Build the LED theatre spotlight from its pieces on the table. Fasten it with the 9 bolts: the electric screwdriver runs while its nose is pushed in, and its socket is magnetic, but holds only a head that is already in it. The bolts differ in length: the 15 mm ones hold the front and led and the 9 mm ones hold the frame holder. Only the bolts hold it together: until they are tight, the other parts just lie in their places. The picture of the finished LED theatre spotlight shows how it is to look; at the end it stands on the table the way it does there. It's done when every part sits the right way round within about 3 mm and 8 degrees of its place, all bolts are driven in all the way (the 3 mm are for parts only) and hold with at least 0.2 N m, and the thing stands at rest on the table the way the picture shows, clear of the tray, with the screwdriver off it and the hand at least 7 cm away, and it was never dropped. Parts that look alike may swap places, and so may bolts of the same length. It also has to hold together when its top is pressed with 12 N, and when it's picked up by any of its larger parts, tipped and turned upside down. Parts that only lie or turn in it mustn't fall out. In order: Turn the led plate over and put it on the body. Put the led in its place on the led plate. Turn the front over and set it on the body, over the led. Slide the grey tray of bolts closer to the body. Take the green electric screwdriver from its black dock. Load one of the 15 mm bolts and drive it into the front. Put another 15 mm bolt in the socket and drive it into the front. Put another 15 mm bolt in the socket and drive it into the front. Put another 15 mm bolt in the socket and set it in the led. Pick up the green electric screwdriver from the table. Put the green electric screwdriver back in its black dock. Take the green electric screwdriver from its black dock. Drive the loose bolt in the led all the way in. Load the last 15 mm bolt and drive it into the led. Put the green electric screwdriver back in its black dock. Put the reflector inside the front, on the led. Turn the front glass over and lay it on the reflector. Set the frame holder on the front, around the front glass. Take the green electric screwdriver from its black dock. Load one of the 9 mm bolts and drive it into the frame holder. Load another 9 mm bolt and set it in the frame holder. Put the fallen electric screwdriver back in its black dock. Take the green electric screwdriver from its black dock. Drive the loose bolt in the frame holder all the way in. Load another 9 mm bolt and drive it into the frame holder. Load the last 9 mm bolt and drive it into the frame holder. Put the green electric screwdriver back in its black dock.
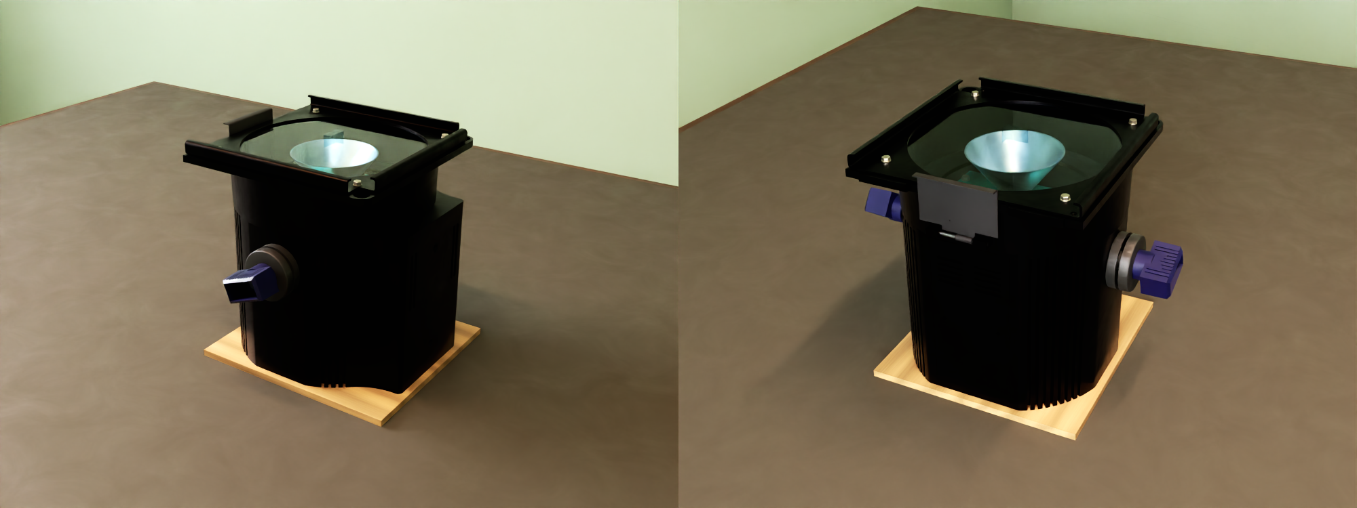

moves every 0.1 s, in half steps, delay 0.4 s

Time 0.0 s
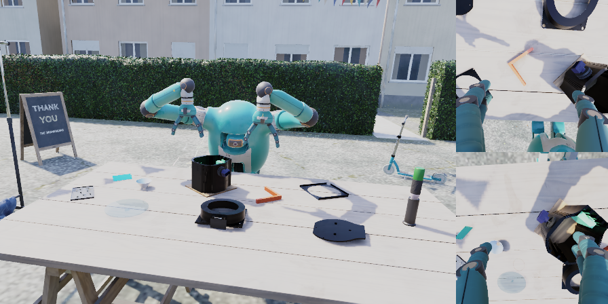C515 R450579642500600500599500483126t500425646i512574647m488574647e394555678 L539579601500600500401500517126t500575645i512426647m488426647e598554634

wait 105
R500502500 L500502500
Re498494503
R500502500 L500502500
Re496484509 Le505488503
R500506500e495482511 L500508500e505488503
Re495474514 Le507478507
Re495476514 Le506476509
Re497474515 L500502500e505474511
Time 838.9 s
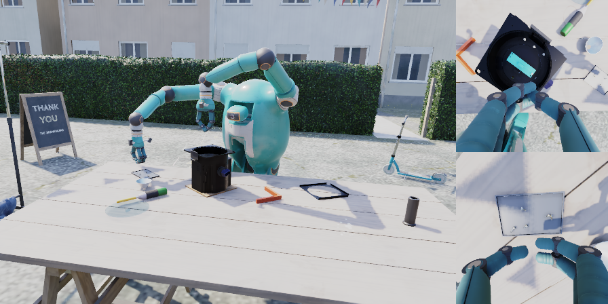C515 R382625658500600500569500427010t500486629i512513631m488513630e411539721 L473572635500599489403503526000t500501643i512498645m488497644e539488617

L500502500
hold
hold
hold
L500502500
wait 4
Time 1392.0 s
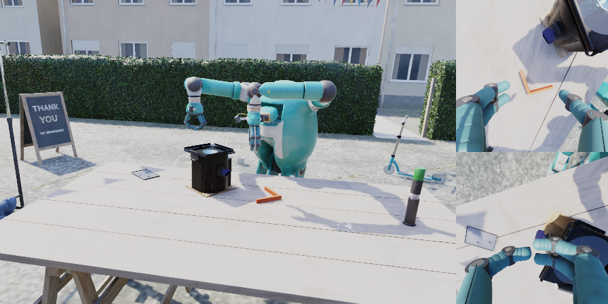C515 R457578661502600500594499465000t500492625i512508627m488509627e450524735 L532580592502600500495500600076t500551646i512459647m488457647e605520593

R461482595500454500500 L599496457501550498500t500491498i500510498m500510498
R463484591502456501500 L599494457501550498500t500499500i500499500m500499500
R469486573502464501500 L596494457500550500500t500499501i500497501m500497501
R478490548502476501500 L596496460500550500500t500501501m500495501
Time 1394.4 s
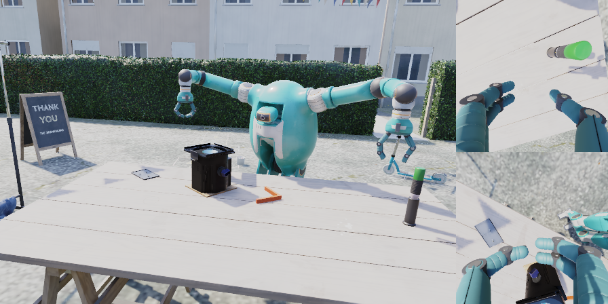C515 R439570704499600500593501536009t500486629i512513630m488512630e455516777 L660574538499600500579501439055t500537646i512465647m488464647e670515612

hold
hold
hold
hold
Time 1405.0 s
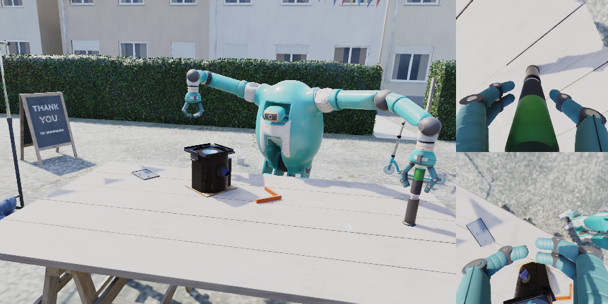C515 R450570708499600500593501538009t500486629i512513630m488512630e464516781 L685604541498600501565501424055t500537646i512465647m488464647e677529614

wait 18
L500504500
L500510500
L500514500
L500516500499500502500
L500512500
hold
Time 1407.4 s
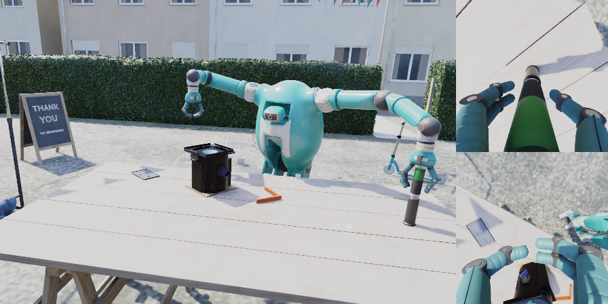C515 R450570708499600500593501538009t500486629i512513630m488512630e464516781 L685604541499600501565501424055t500537646i512465647m488464647e677529614

hold
Lt500495500i500504500m500504500
Li500505500m500505500
Lt500495500i500505500m500505500
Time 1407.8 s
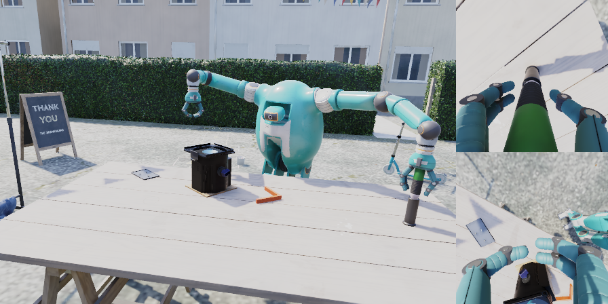C515 R450570708499600500593501538009t500486629i512513630m488512630e464516781 L686607542498600500565501424055t500537646i512465647m488464647e677531613

Lt500495500i500505500m500505500
Lt500493498i500505499m500505499
Lt500486497i500510498m500510498
Lt500485496i500511497m500511497
Lt500482494i500514496m500514496
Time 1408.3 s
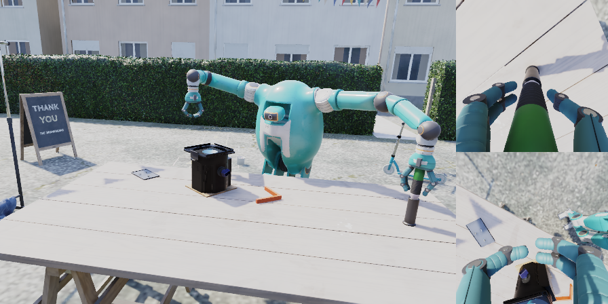C515 R450570708499600500593501538009t500486629i512513630m488512630e464516781 L686607542498600500565501424046t500532646i512469647m488469647e677531613

Lt500481492i500514496m500514496
hold
Lt500479492i500515496m500515496
hold
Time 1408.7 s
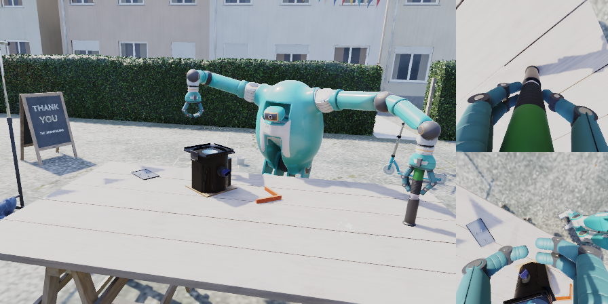C515 R450570708499600500593501538009t500486629i512513630m488512630e464516781 L686607541498600500565501424028t500523644i512477645m488477645e677531613

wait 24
Lm500515495
hold
hold
hold
R500498500
R502490501499500502500e499506504
R502490501e498516503
Re494524501
Re496526499
Re493530495
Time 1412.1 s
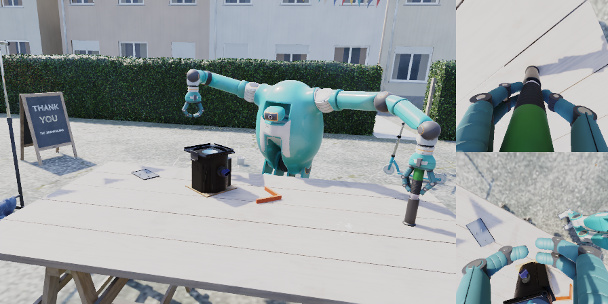C515 R450569708499600500593501538009t500486629i512513630m488512630e464516781 L686607541498600500565501424026t500522644i512479645m488478645e677531613

Re495528497
R500502500e492532494
Re495526497
hold
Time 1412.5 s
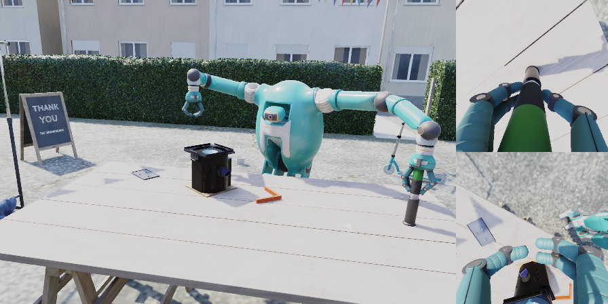C515 R450568708499600500593501538009t500486629i512513630m488512630e463521781 L686607541498600500565501424026t500522644i512479646m488478645e677531613

hold
R500504500
hold
hold
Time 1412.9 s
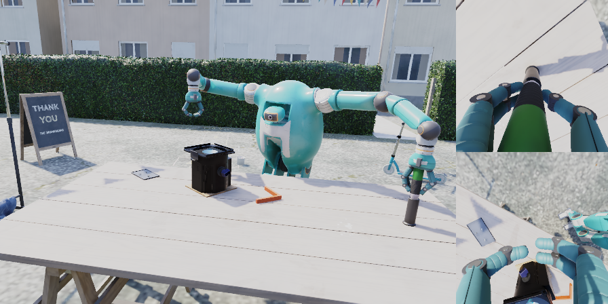C515 R450569708499600500593501538009t500486629i512513630m488512630e462527780 L686607541498600500565501424026t500522644i512479646m488478645e677531613

hold
hold
hold
hold
hold
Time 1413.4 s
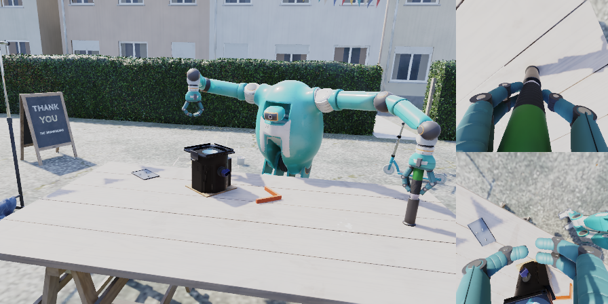C515 R450568708499600500593501538009t500486629i512513630m488512630e462527780 L686607541498600500565501424026t500522644i512479646m488478645e677531613

hold
hold
hold
hold
Li500515495
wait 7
L500490500
L500474500
L498452499
L500430497t500480492m500516495
L500418497
L500418500
L499420502
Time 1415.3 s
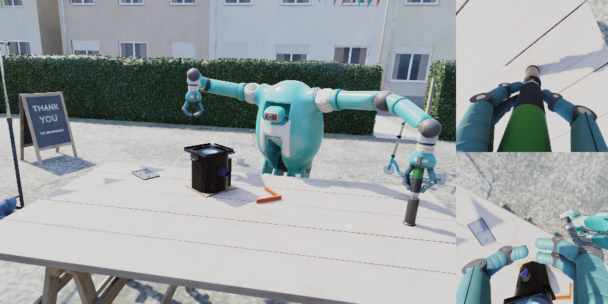C515 R450568708499600500593501538009t500486629i512513630m488512630e462527780 L685604541498600500565502424026t500522644i512479646m488478646e677530614

L498422503
L483432510
L458450525503500500500
L435464540
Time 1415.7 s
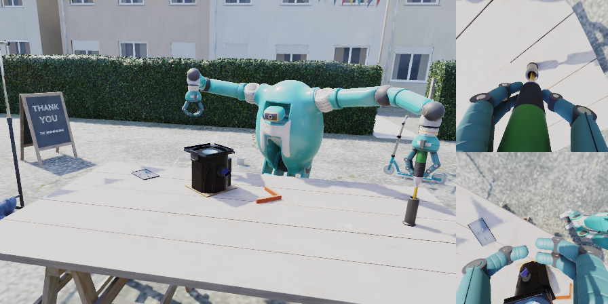C515 R450568708498600500593501538009t500486629i512513630m488512630e462527780 L685587541498600500565501424026t500522644i512479646m488478646e678524615

L419472551503500502500
L412478556
L407482557503500502500
L405480556505500503500
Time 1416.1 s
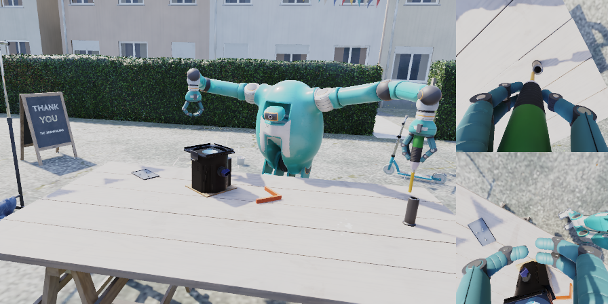C515 R450568708498600500593501538009t500486629i512513630m488512630e462527780 L679575545498600501565502424026t500522644i512479646m488478646e680518618

L406478554
L406478554505500503500
L409478554
L409480554505500503500
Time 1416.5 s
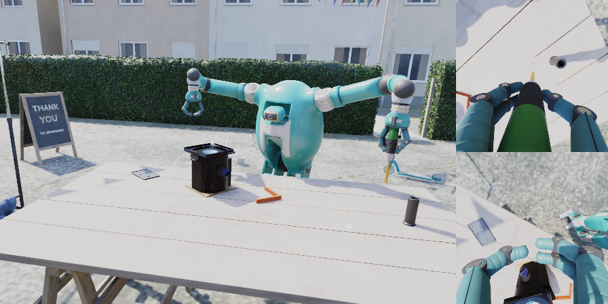C515 R450568708499600500593501538009t500486629i512513630m488512630e462527780 L660570557498600503565503424026t500522644i512479646m488478646e686511626

L409482554
L409482554503500502500
L408482555503500502500e479502478
L410482556505500503500
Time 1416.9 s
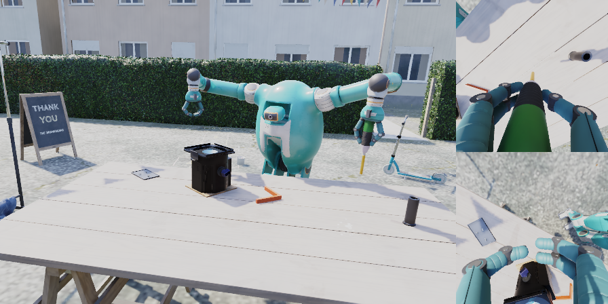C515 R450568708498600500593501538009t500486629i512513630m488512630e462527780 L640566569496600505565506424026t500522644i512479646m488478646e686510627

L411480555
L413482554504500501500
L409480554503500502500
L408482555505500503500
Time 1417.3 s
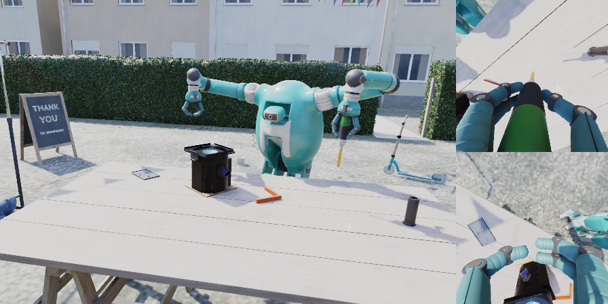C515 R450568708498600500593501538009t500486629i512513630m488512630e462527780 L620562581495600507565508425026t500522644i512479646m488478646e683511623

L411482555e442500464
L412482553503500502500
L411484555503502502500
L408486555503502502500
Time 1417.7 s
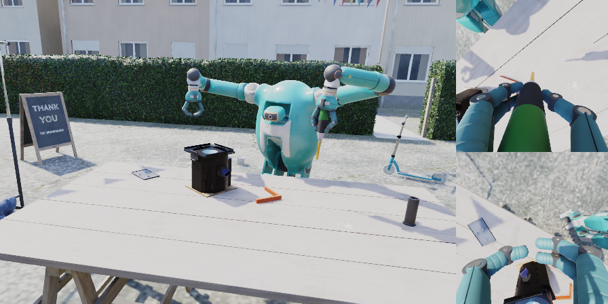C515 R450568708498600500593501538009t500486629i512513630m488512630e462527780 L600559593494599509565511425026t500522644i512479646m488478646e674512615

L409484554503500502500m500517494e419494473
L410480552503500502500
L409478554503500502500
L408474555503500502500
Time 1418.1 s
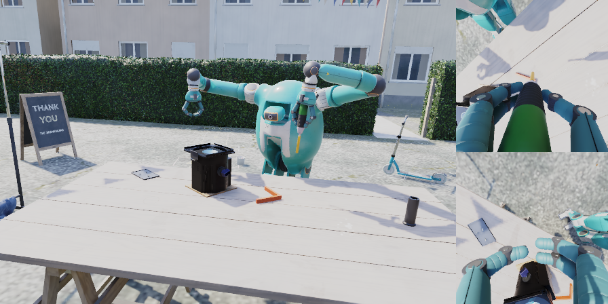C515 R450568708498600500593501538009t500486629i512513630m488512630e462527780 L581556605493599512564513425026t500522644i512479646m488478646e660513607

L411476555503500502500e410486500
L412478553503500502500
L409478554502500504500
L406484554503500502500
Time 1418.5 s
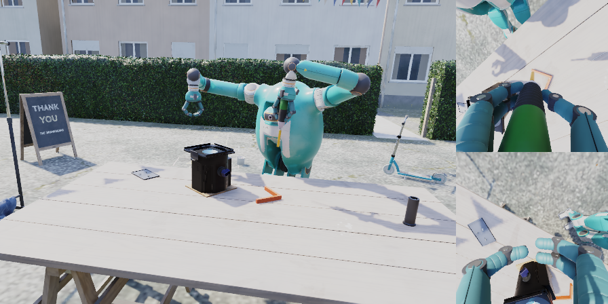C515 R450568708498600500593502538009t500486629i512513630m488512630e462527780 L561551617492599514564516425026t500522644i512479646m488478646e640511602

L406478554503500502500e407484525
L408476555503500502500
L413476554502500504500
L416478554502500504500
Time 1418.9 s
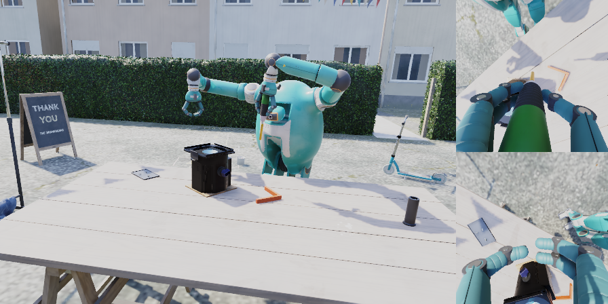C515 R450568708499600500593501538009t500486629i512513630m488512630e462527780 L541547629491598516564518425026t500522644i512479646m488478646e619509603

L418478555503500502500e421484547
L428484547503500502500
L449490531
L475492514t500481493
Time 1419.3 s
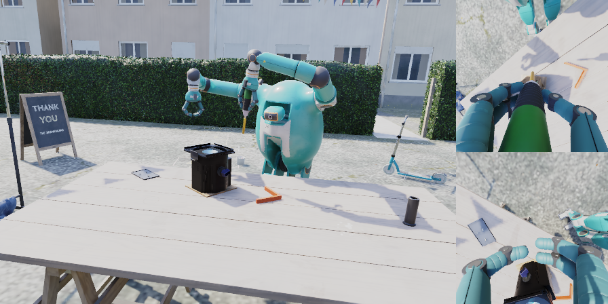C515 R450568708498600500593501538009t500486629i512513630m488512630e462527780 L521543640490598518564521426026t500522644i512479646m488478646e599506610

hold
L500498500
Lt500480492
hold
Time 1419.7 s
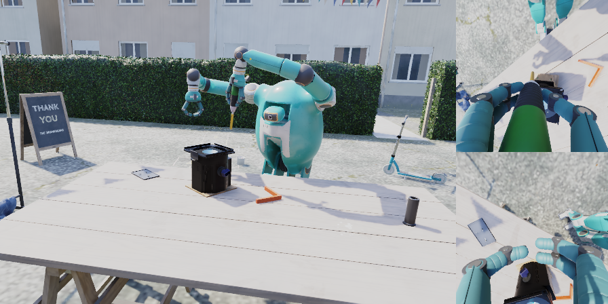C515 R450568708499600500593501538009t500486629i512513630m488512630e462527780 L507540649489597520564522426026t500522644i512479646m488478646e584504619

hold
hold
hold
hold
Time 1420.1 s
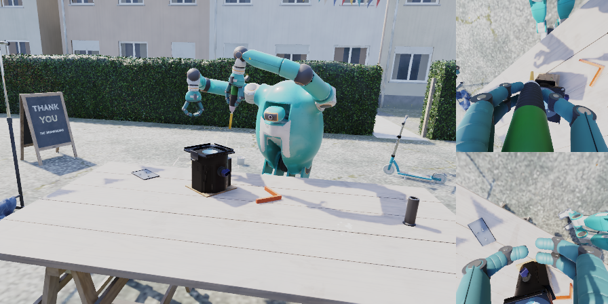C515 R450568708499600500593501538009t500486629i512513630m488512630e462527780 L507540649489597520564523426026t500522645i512479646m488478646e583504620

B501499500
B506495500
Li500514495 B514488500
B521481500
B528475500
B533471500
B536468500
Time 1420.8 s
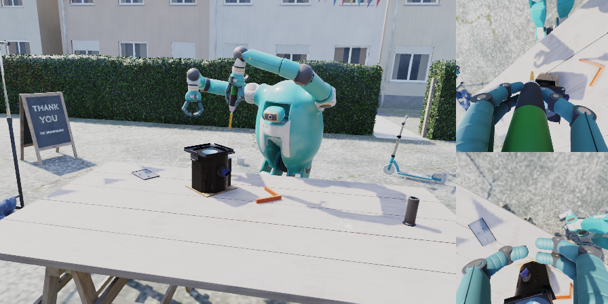C515 R449568708498600500593502538009t500486629i512513630m488512630e461527780 L506540649489597520563523426026t500522645i512479646m488478646e582504620

B538467500
B538467500
B537468500
B533471500
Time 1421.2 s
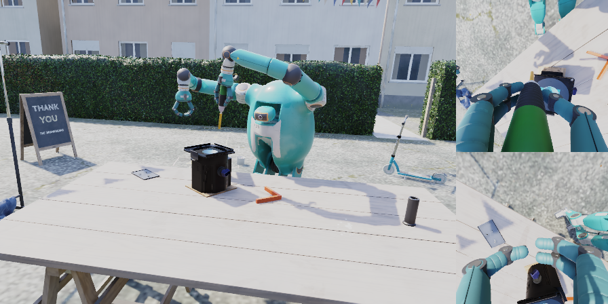C515 R434568706498600500593501538009t500486629i512513630m488512630e446527777 L491540647489597520564523426026t500522645i512479646m488478646e567504617

B527475500
B521481500
B514488500
B507495500
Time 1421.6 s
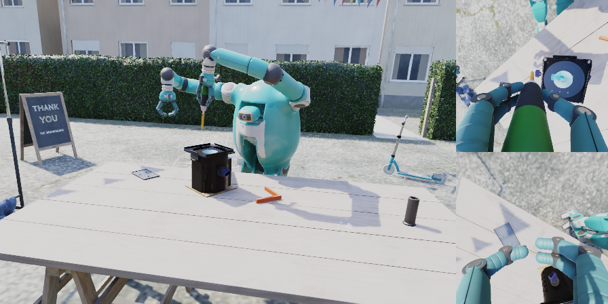C515 R412568702499600500593501538009t500486629i512513630m488512630e424527774 L469540643489597520564523426026t500522645i512479646m488478646e545504614

hold
hold
hold
hold
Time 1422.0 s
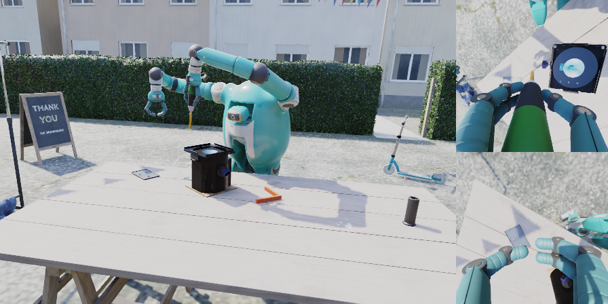C515 R398568700499600500593501538009t500486629i512513630m488512630e411527772 L455540642489597520564522426026t500522645i512479646m488478646e532504612

hold
hold
hold
hold
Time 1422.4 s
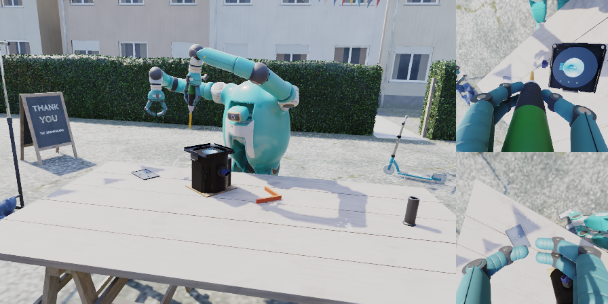C515 R399568700498600500593502538009t500486629i512513630m488512630e411527772 L456540641489597520563523426026t500522645i512479646m488478646e532504612

hold
hold
hold
hold
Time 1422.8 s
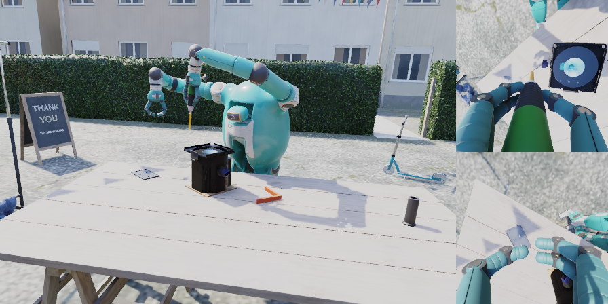C515 R399568700499600500593501538009t500486629i512513630m488512630e411527772 L456540641489597520564523426026t500522645i512479646m488478646e532504612

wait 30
R500502497500502500500 L498498499
R499512492500508500500 L490498498
R495534482500518500500 L487498498
R489564473500530500500 L491498499
R486582464500538500500
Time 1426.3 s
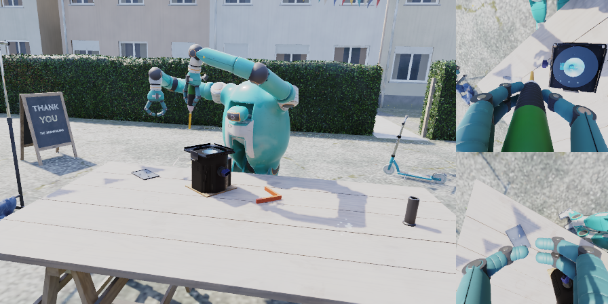C515 R399568700499600500593501538009t500486629i512513630m488512630e411527772 L456540641489597520564523426026t500522645i512479646m488478646e532504612

R484590457498542499500
R484590453497544500500 Li500513495
R484590453499544502500
R484590453500544500500
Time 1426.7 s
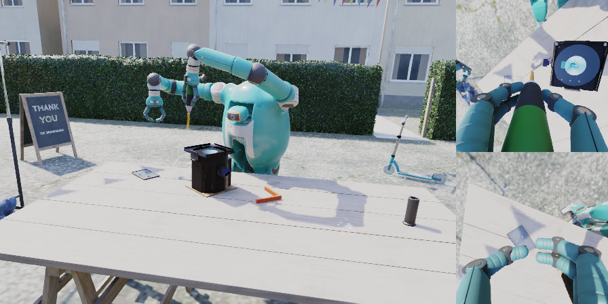C515 R397578695499600500598501521009t500486629i512513630m488512630e409531769 L453540641489597520564523426026t500522645i512479646m488478646e530504613

R487590452500544500500
R489590453499544502500
R487590452499544502500
R486588454497542500500
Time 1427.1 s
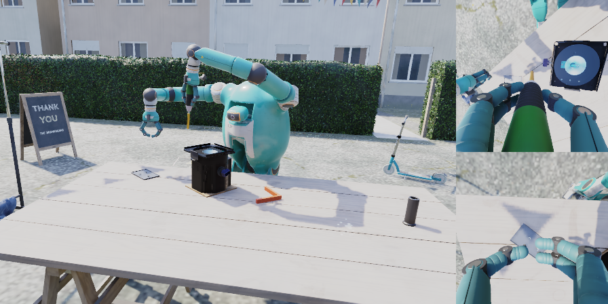C515 R394598685499600500599501488009t500486629i512513630m488512630e407543759 L454540641489597520564523426026t500522645i512480645m488478646e530504613

R485584458497540500500
R487578469499532502500
R493568485499516502500
R497558498499506502500
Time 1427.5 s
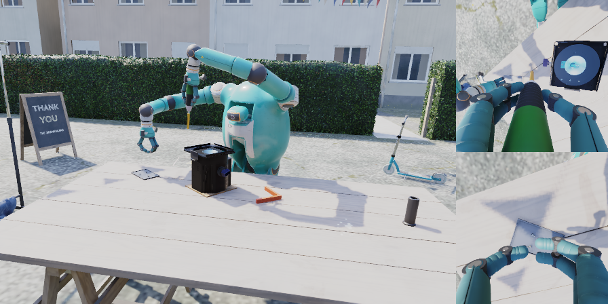C515 R391618674500600501590500456009t500486629i512513630m488512630e408555748 L454540641489597520564523426026t500522645i512480645m488478646e530504613

R499546502
R502532501
R500514500
hold
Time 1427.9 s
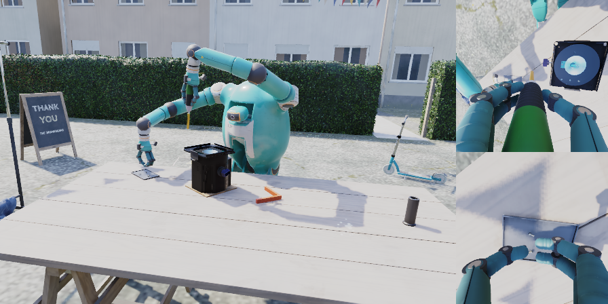C515 R389634669500600500580500440009t500486629i512513630m488512630e412564739 L454540641489597520564523426026t500522645i512480645m488478646e530504613

hold
hold
hold
Lm500517493
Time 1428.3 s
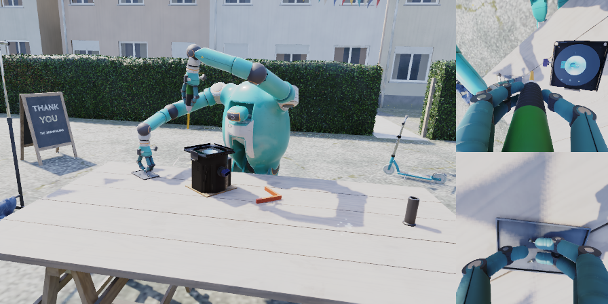C515 R389640669499600500580500440009t500486629i512513630m488512630e413567738 L454540641489597520564523426026t500522645i512480645m488478646e530504613

hold
Li500513496
hold
hold
Lm500517494
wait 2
